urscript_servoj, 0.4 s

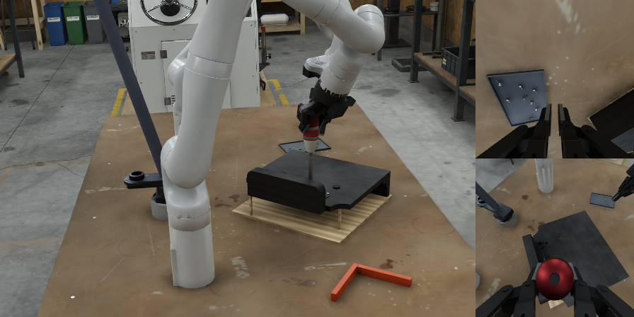R joints 12 17 5 104 -35 76 -55, 365 -116 273, -28 50 -82, 88 47 0, 37. L joints -20 43 -11 93 -6 61 4, 478 359 83, -24 -26 -93, 21 -95 22, 10. Camera 100 -1606 814, 5 92 -38, 100 -7 -4
servoj([0.2078, 0.3027, 0.0820, 1.8119, -0.6092, 1.3325, -0.9641]) # right
rq_move(144) # right
servoj([-0.3415, 0.7575, -0.1914, 1.6169, -0.0996, 1.0727, 0.0645]) # left
rq_move(225) # left

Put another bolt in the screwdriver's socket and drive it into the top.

servoj([0.2072, 0.3017, 0.0823, 1.8101, -0.6091, 1.3352, -0.9648]) # right
rq_move(173) # right
servoj([-0.2896, 0.7407, -0.0882, 1.6504, -0.1308, 1.0496, -0.1740]) # left
